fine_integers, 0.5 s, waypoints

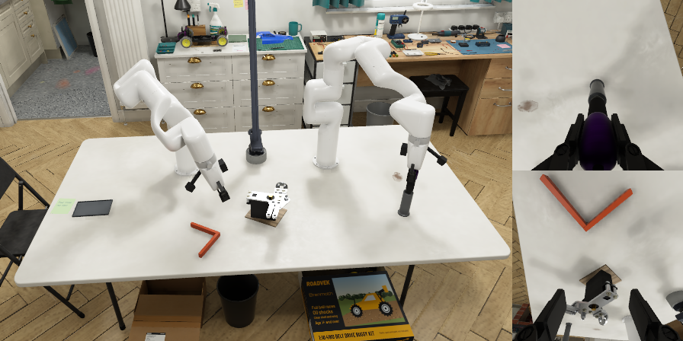R 492 -159 955, -11 27 -96, -94 -35 1, 80. L 451 575 957, 3 3 -100, 87 -50 1, 35. Camera 1769 -90 1938, -82 4 -58, 6 100 -2
49242,-15877,95473,-24294,16904,3622,8036,45106,57463,95676,-27078,-15716,-642,3545

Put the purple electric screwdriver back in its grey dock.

49251,-15872,95500,-24292,16907,3621,8036,45092,57358,95379,-27084,-15706,-645,0
